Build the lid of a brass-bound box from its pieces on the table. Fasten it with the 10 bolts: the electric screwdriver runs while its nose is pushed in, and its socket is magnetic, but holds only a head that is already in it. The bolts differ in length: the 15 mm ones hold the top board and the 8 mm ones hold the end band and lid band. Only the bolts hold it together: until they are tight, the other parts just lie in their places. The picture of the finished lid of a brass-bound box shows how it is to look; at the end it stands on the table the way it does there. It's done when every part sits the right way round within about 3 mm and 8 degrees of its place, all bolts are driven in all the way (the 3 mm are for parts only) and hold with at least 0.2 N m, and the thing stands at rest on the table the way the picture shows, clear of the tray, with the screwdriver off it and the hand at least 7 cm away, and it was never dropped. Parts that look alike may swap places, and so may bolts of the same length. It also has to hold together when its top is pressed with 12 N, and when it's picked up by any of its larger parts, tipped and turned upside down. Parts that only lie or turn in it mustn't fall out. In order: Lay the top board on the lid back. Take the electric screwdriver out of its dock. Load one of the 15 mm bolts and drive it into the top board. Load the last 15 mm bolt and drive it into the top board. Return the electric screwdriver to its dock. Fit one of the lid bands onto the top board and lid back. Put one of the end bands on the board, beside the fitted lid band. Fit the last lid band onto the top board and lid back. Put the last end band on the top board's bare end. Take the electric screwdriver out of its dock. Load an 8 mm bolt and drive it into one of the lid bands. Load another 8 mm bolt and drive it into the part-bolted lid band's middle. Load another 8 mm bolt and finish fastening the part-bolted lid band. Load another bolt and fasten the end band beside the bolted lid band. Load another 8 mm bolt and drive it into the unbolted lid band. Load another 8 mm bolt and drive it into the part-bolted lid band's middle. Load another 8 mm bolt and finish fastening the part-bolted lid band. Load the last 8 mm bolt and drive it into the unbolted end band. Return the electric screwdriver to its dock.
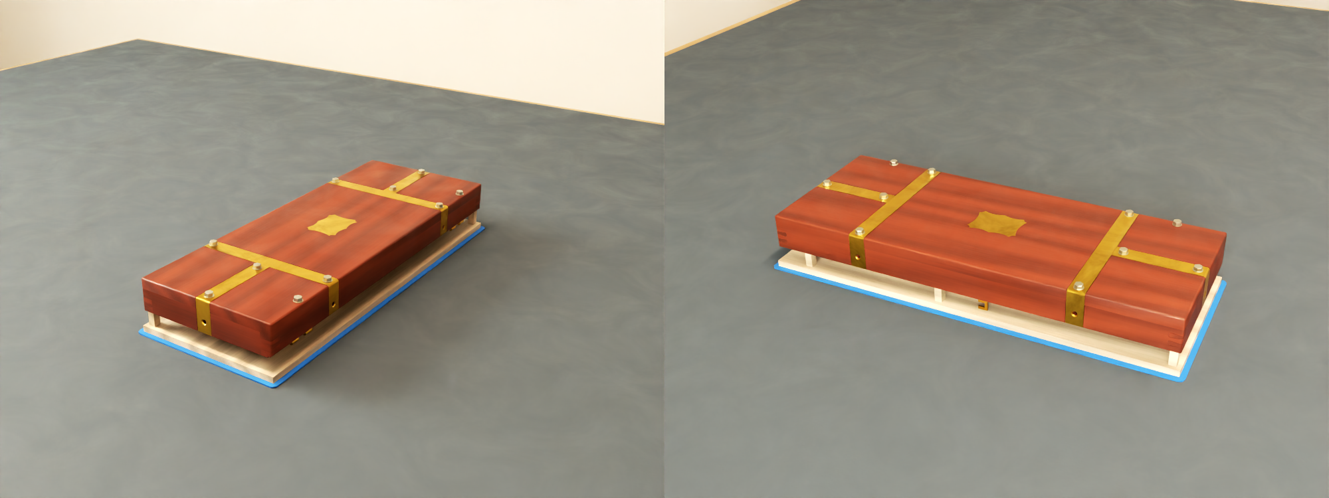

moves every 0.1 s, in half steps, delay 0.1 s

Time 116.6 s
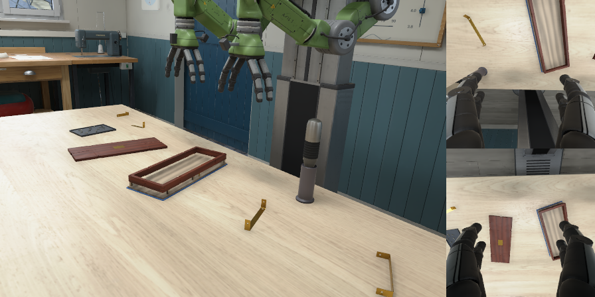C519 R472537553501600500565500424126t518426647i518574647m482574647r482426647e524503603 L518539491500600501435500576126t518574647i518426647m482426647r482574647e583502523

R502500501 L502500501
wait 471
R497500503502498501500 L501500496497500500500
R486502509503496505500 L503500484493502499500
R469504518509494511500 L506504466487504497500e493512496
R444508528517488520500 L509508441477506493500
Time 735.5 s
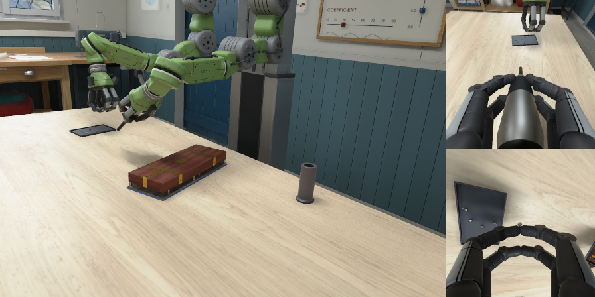C519 R394580587519596478583473451000t518493631i518506631m482506630r482494630e449535639 L434567528445557561575501566013t519514645i518485645m482488644r482512644e516519549

R511500475505564476500 L495502515508500507500i506528486m506523488r506477488
R512498476507564474500 L500500506i506528486m506523487r506477488
R514498475508564472500 Li506528486m506523487r506477488
R514500472508564470500 Li506528486m506523487r506477488
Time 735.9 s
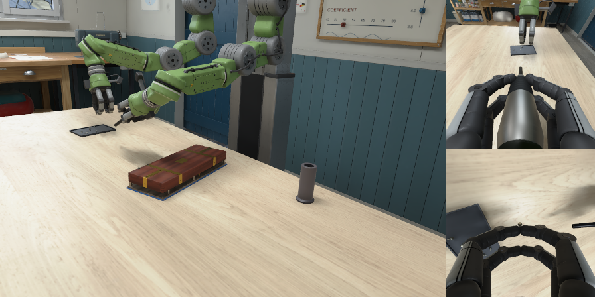C519 R396580581525593471544463418000t518493631i518506631m482506630r482494630e447533638 L432568532442549565575500566013t519514645i518485645m482488644r482512644e516522550

R512500474508562470500 Li506528486m506523488r506477488
R512502476511562469500 Li506528486m506523488r506477488
R514512475512562468500 Li506527486m506523487r506477488
R515520473512560468500 Li506527486m506523487r506477488
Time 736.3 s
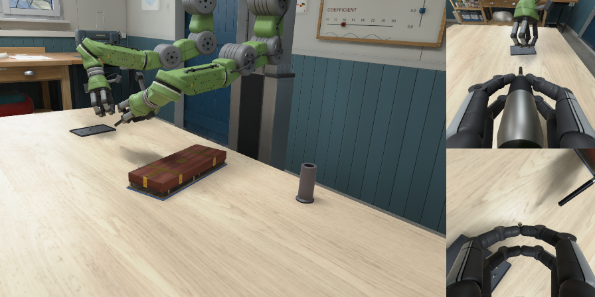C519 R399581574531588464486467407000t518493631i518506631m482506630r482494630e446529637 L432568532442549565575500566013t519514645i518485645m482488644r482512644e516522550

R514532475513560466500 Li506527486m506523487r506477488
R512542476515558465500e491510492 Li506528486m506523487r506477488
R511546478513552466500 Li506528486m506523487r506477488
R509542481511546472500 Li506527486m506523487r506477488
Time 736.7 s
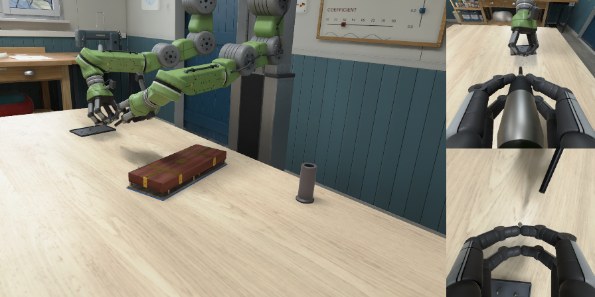C519 R402587569536584459445484418000t518493631i518506631m482506630r482494630e445530635 L432568532442550565575500566013t519514645i518485645m482488644r482512644e516523550

R506528487507534480500 Li506527486m506523488r506477488
R505518494505522488500 Li506527486m506523488r506477488
R503506497501510496500 Li506527486m506523487r506477488
Li506527486m506523487r506477488
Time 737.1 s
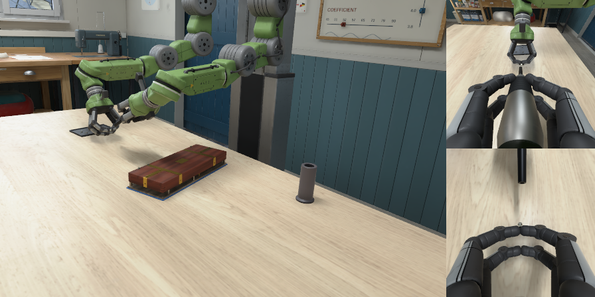C519 R403594565538581455424500435000t518493631i518506631m482506630r482494630e443531634 L432568532442550565575500566013t519514645i518485645m482488644r482512644e516523550

Li506527486m506523487r506477488
Li506527486m506523487r506477488
Li506527486m506523487r506477488
Li506527486m506523487r506477488
Li506527486m506523488r506477488
Ri500497499 Li506527486m506523488r506477488
Li506527486m506523487r506477488
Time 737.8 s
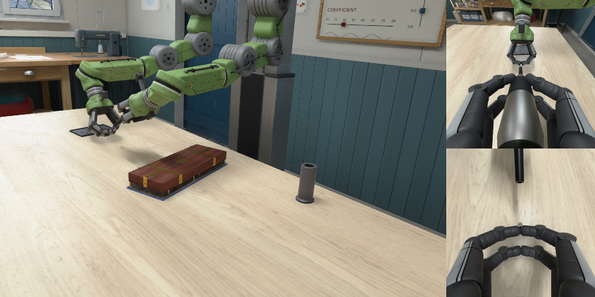C519 R403595565538580455424500436000t518493631i518506631m482506630r482494630e443531634 L432568532442549565575500566013t519514645i518485645m482488644r482512644e516523550

Li506527486m506523487r506477488
Li506527486m506523487r506477488
Li506527486m506523487r506477488
Li506527486m506523487r506477487
